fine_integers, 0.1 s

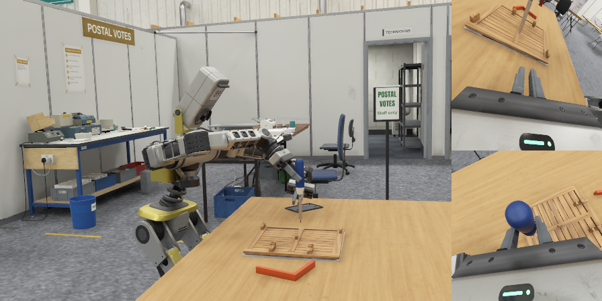R 571 -15 217, 71 9 -70, 12 -99 0, 33. L 475 151 80, 22 -90 -38, -92 -32 22, 10. Base. Camera 1326 -1593 529, -56 82 -12, 83 56 -4
57141,-1548,21735,-28479,-1734,-11881,3294,47510,15059,8026,18022,-10877,10025,1041,0,0,0

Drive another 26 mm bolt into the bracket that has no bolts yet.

57352,-1610,20535,-28516,-1612,-11897,2354,46746,17519,7946,19744,-9980,9290,2040,-6,0,0
